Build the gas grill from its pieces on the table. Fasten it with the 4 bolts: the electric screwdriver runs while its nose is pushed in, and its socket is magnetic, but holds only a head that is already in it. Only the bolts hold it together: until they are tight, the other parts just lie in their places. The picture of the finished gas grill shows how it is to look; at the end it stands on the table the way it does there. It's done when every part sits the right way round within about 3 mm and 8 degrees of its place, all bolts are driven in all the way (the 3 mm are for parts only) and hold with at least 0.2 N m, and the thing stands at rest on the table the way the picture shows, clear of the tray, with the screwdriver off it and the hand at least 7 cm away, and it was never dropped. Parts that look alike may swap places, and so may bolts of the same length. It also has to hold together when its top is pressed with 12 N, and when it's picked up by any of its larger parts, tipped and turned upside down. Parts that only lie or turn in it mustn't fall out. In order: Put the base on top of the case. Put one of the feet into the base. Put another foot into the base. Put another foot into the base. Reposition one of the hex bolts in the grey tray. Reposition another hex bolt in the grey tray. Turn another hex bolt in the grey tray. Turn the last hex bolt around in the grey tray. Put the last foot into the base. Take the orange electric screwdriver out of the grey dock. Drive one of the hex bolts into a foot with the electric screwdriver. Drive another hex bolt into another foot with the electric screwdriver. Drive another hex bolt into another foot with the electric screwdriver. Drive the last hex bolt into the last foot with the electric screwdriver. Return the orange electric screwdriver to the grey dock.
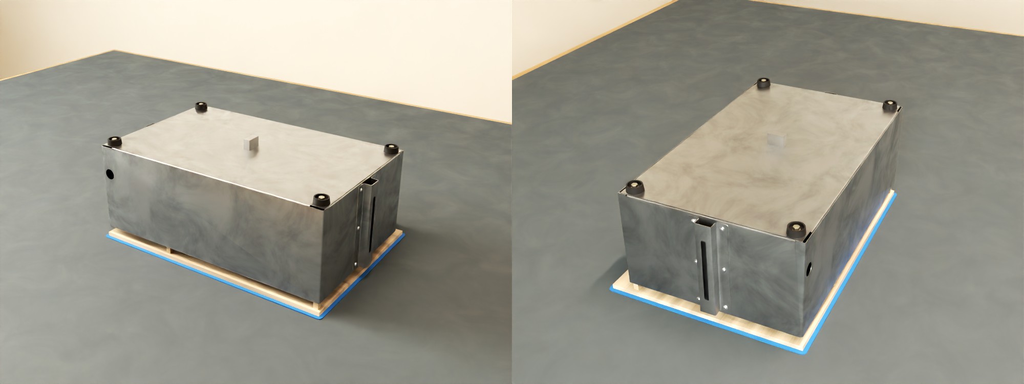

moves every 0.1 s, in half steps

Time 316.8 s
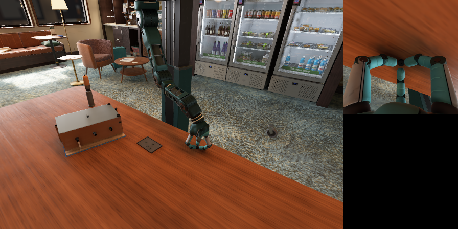C530 R536652435500600500422500562019t500482637i516509636m484509637e490585502

R500510500
R499508498498500501500
R499508498
R498508501
hold
hold
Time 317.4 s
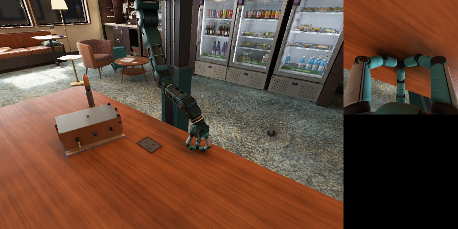C530 R536653434500600500422500562019t500482636i516509636m484509636e490585502

Rt500504501i497498501m503498501
Ri496498501m504498501
Rt500502500i498499500m502499500
Rt500507495i490494493m510494493
Rt500510493i486492489m513492489
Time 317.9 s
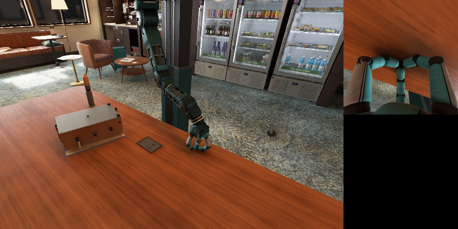C530 R536654434500600500422500562011t500487635i512507635m488507635e490585502

Rt500509494i488493491
Rt500507496m511494492
hold
Ri489494492
hold
Rt500506496i490494493m510494493
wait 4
R498504501
R498500501
R500498500
R500494500
R500492500
